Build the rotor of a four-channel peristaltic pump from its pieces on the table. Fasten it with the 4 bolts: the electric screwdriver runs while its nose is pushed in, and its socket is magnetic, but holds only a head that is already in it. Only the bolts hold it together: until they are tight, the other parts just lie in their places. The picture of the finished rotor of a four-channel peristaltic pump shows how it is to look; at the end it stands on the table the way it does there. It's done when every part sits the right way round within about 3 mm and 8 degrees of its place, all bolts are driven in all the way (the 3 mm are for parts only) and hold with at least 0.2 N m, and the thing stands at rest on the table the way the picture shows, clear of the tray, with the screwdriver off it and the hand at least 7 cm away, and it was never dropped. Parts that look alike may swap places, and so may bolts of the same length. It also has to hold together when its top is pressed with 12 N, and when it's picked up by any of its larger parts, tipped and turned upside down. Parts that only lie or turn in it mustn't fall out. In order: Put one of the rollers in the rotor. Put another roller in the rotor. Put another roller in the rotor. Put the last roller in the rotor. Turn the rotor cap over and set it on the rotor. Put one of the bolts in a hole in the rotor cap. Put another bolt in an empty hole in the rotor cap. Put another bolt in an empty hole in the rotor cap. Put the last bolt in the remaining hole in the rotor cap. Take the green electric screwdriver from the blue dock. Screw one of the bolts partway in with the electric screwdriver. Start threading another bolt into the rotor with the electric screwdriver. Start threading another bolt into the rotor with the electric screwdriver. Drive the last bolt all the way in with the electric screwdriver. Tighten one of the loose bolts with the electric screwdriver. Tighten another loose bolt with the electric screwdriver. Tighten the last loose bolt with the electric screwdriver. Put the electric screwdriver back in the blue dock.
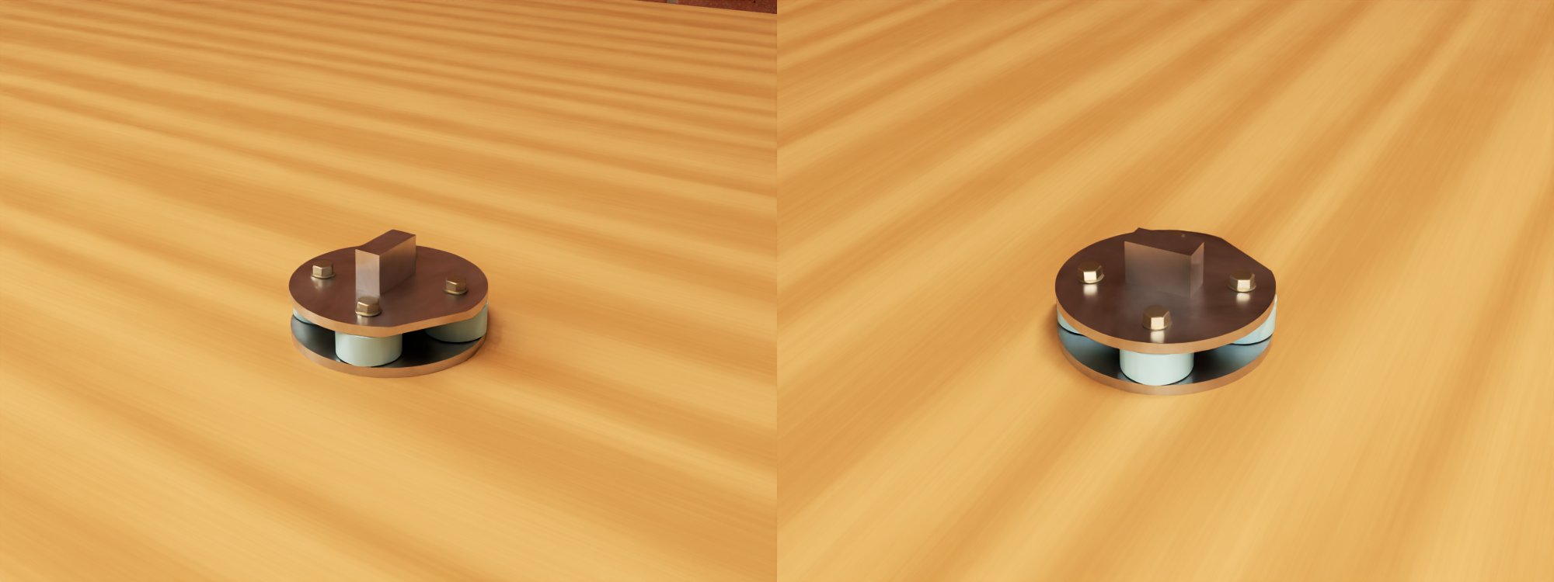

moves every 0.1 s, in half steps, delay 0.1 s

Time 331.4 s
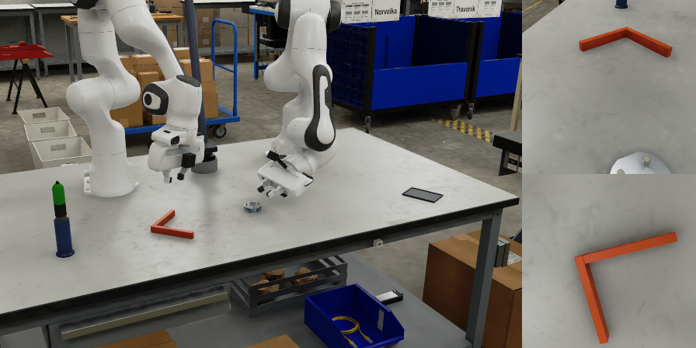C520 R438651649484599495558513580042e382524715 L504674684424540449444500583040e539544754

R409468448496538495500
R412468448496538495500e457498514
R414468449497536493500
R412468448497536493500
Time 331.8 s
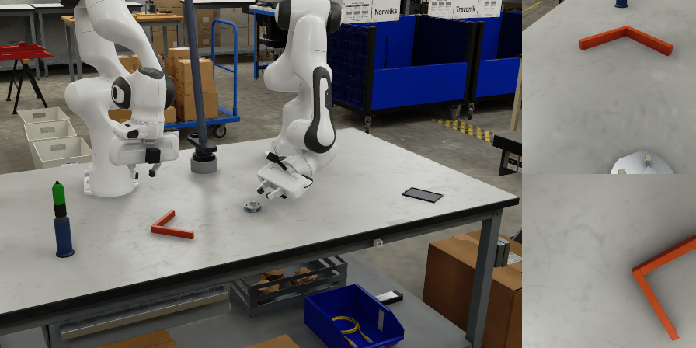C520 R418644637489599497578511561042e373524719 L503675684424540448444500583040e539544753

R412468445497538493500
R413466443499538494500
R413466446499538494500
R415466447499538494500
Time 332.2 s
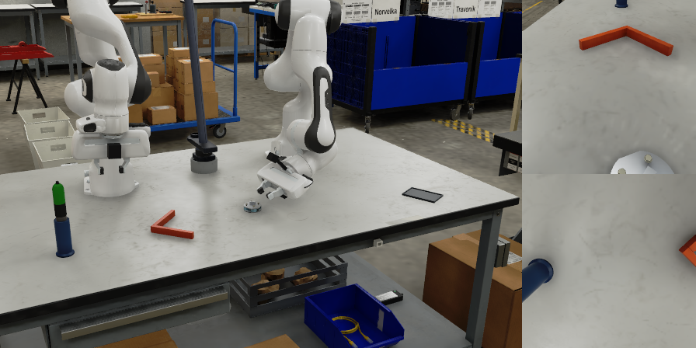C520 R399637625494600498593506537042e367524721 L503675684424540448444500583040e539544753

R415470450501536496500
R419472452501536496500
R427484458501532496500
R443498464501524496500
